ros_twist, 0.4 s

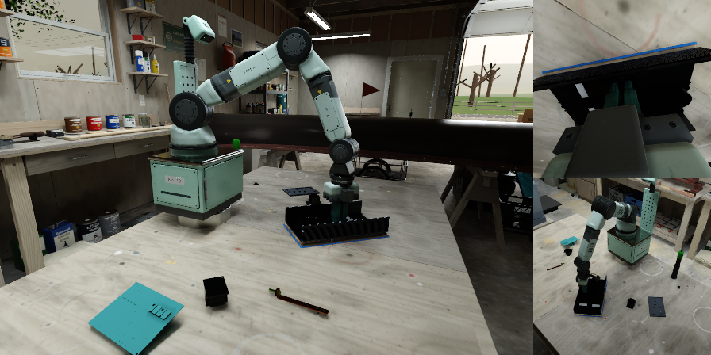R 470 61 52, 0 0 -100, -77 -64 0, 12. Camera 613 -800 418, -40 88 -26, 91 42 1

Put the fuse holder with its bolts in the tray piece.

twist: {linear: {x: 0.002, y: -0.001, z: -0.016}, angular: {x: 0.00, y: 0.00, z: 0.00}}
gripper: {position: 0.000}
